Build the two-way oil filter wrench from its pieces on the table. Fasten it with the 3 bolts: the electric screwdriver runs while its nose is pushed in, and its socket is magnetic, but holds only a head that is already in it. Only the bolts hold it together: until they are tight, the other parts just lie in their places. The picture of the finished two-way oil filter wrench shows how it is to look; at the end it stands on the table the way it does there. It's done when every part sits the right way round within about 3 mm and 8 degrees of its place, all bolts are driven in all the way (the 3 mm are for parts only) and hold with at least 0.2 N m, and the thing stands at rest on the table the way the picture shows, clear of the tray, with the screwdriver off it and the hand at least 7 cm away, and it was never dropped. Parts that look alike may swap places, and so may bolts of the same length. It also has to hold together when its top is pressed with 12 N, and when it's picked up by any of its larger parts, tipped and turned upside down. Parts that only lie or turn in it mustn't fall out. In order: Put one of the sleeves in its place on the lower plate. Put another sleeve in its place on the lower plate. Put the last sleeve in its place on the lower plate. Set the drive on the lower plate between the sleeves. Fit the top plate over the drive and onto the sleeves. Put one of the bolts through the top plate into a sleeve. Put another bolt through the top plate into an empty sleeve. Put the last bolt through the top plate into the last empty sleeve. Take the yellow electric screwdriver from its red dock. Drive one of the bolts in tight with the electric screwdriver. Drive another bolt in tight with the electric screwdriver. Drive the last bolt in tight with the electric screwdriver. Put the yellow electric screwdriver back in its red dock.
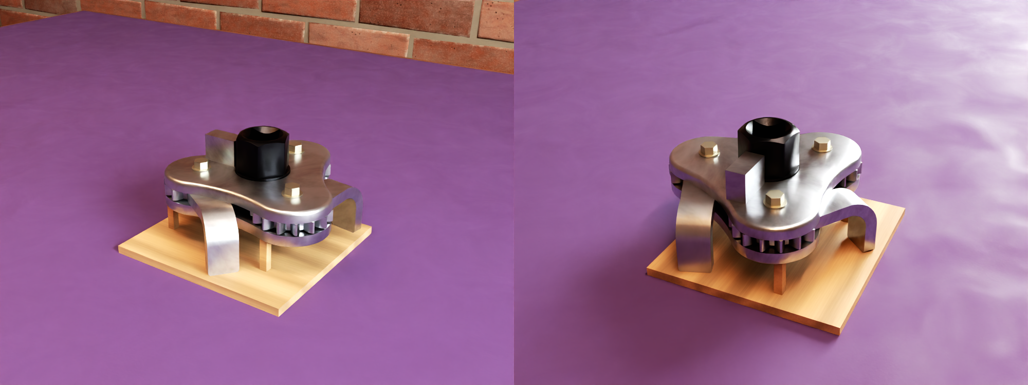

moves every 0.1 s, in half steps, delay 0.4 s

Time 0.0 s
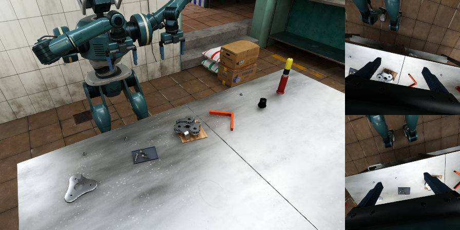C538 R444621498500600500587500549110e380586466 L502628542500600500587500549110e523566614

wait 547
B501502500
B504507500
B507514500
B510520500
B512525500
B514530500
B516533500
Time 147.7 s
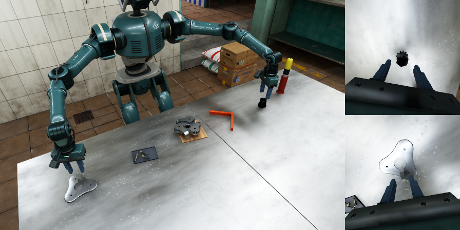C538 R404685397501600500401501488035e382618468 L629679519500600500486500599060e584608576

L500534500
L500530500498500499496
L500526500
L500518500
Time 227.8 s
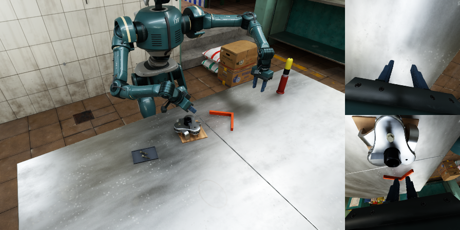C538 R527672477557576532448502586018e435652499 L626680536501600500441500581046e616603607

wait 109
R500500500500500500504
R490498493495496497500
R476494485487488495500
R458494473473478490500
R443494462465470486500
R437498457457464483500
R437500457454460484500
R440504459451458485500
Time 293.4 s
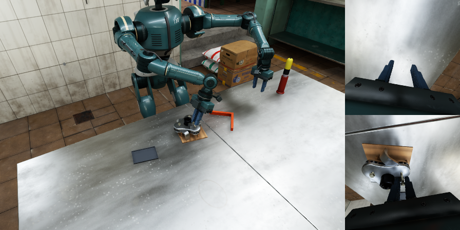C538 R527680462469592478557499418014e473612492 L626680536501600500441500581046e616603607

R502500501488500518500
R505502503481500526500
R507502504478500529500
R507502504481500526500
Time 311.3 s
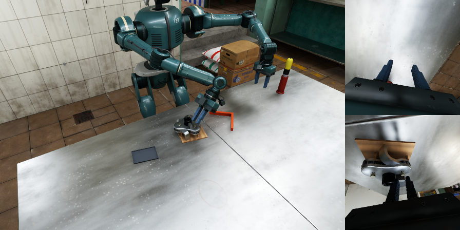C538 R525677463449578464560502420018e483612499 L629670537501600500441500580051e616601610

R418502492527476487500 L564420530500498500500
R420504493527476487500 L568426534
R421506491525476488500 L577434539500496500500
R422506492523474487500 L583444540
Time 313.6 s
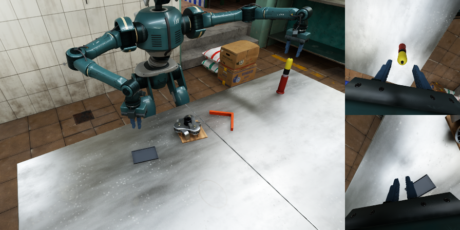C538 R458680457499600500598501482018e395606493 L671637558500600500437500578056e616594607

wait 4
L500510500
L500524500498500499494
L502536501
L502542501
L500546500
L500548500500500500494
L500548500
L500546500
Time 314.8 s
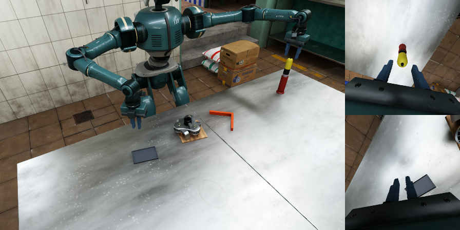C538 R458680457499600500598501482018e395606493 L671643558501600500437501578050e616596609

L499542502
L499536502
L500524500
hold
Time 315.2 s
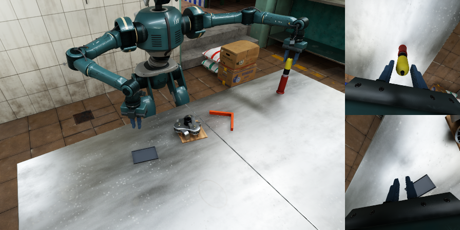C538 R458680457499600500598501482018e395606493 L671653558500600500437501578044e616599610

hold
L500500500500500500460
L500500500500500500460
L500500500500500500462
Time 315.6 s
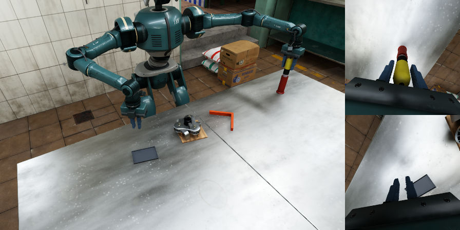C538 R458680457499600500598501482018e395606493 L671659558501600500437501578044e616601610

hold
hold
hold
hold
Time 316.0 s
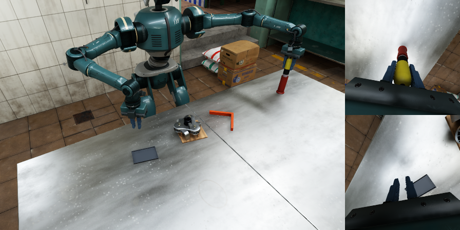C538 R458680457499600500598501482018e395606493 L671659558501600500437501578033e616601610

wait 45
L500488500
L500470500
L498442499
L496418498500500500500
L498406499e498466492
L498404499
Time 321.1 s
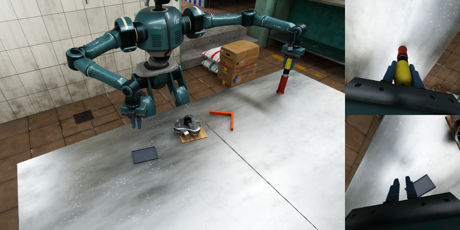C538 R458680457499600500598501482018e395606493 L671657558500600500437500578033e616600610

L491410495
L474418488
L450436475499500502500
L423464458
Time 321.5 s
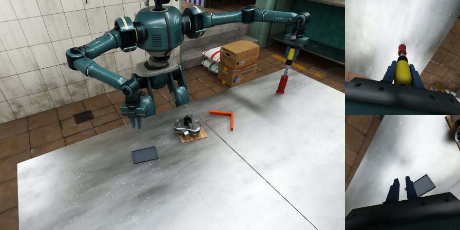C538 R458679457499600500598501482018e395606493 L671639558500600500437500578033e616594609

L406480447
L401488447499500502500
L400490446498500504500
L401494444498500504500e499492493
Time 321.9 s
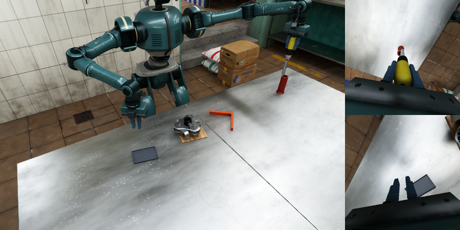C538 R458680457499600500598501482018e395606493 L661626553500600499437500578033e615591609

L401494444498500504500
L399492443498500504500
L401496444498500504500
L400498441496500503500
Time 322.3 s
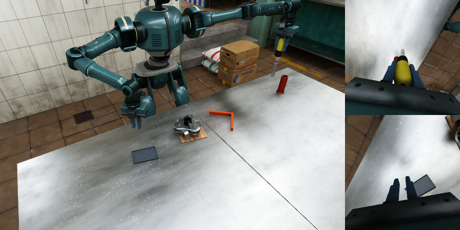C538 R458680457499600500598501482018e395606493 L641624542499600499437500578033e615591610

L401500444498500504500e494484460
L399498443498500504500
L399496443498500504500
L399498443496500503500
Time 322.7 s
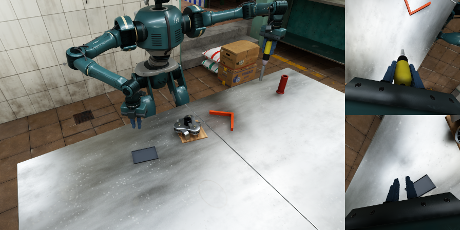C538 R458680457499600500598501482018e395606493 L620624530497600497437500578033e615589604

L401500444e482482440
L401500444498500504500
L402500442498500504500
R500500500 L402502445498500504500
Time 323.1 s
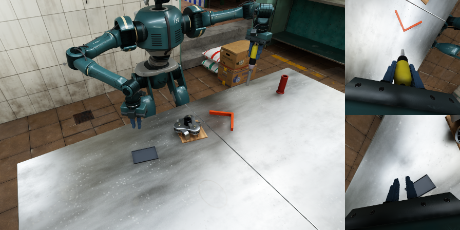C538 R458680457499600500598501482018e395606493 L599624518496600496437500578033e613586593

L401504447496500503500
L401504447e462486432
L401506447496500503500
L401506444
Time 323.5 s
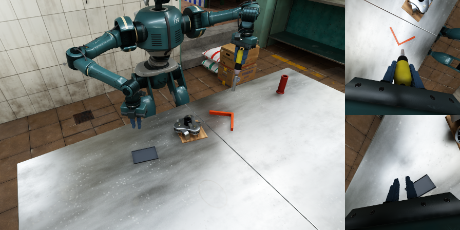C538 R458680457499600500598501482018e395606493 L579624507494600495437500577033e608583579

L400506446498500504500
L401506447
L401508447e433494434
L402510445496500503500
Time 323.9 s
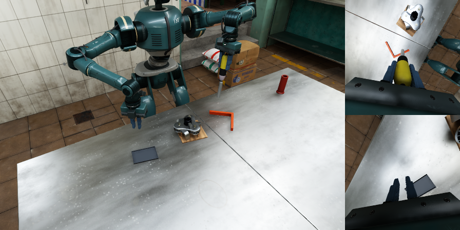C538 R458680457499600500598501482018e395606493 L558626495492599493437500577033e599581564

L402514445
L404518446
L411526450497500501500
L423538458
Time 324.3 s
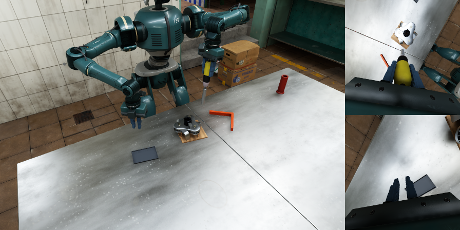C538 R458680457499600500598501482018e395606493 L537628484491599492437500577033e585580550

L447544472
L477542488499500502500
L499528497
L504512500
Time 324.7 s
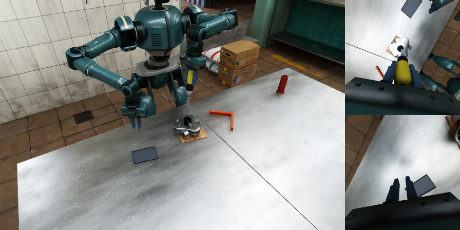C538 R458680457499600500598501482018e395606493 L518634474490599491437501577033e568583539

hold
hold
hold
hold
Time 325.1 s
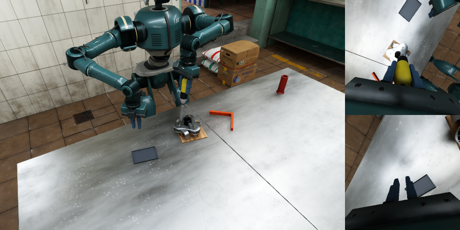C538 R458680457499600500598501482018e395606493 L515640472489599491437500577033e566587537

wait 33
L498500499
L495502497
L492504498
L492506498
L495506497
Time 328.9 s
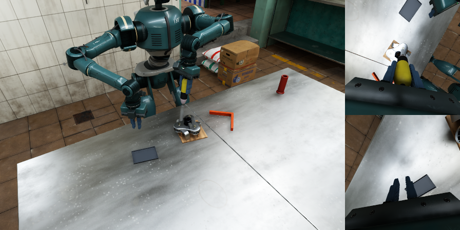C538 R458680457499600500598501482018e395606493 L515640472489599491437500577033e566587537

L496506498
L498508499
L500508500
L500506500
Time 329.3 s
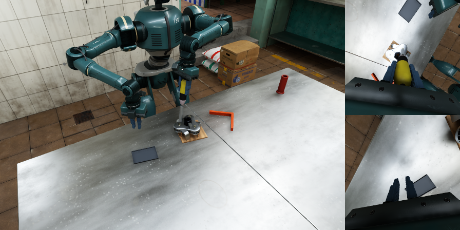C538 R458680457499600500598501482018e395606493 L514642471489599491437500577033e565588536

L500504500
L498502499
L496500498
L496500498
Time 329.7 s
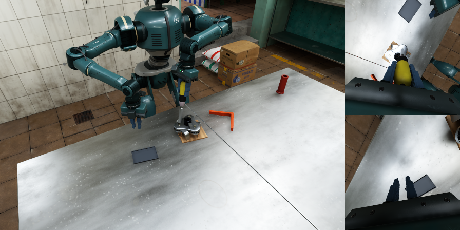C538 R458680457499600500598501482018e395606493 L514643471489599491437500577033e565589536

L495500497
hold
L496502495
L494502494501500498500
